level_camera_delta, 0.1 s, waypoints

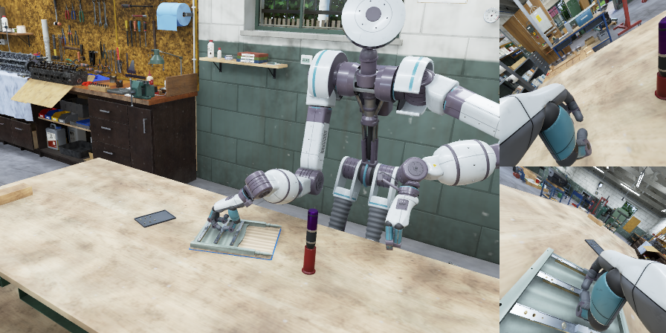R -86 824 1584, -10 99 3, -94 -10 33, 0, tips 24 46 132, 27 71 134, 9 54 86. L 476 704 1272, 0 100 0, 41 0 91, 7, tips 24 -38 133, 27 -78 135, 9 -54 93. Base. Camera 1608, 1 33 94, 100 -3 0

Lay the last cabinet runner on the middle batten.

R500501500500500500505t500494502i499506502m500500504 L500500500500501500501t500500500i500500500m500500500 B500500500
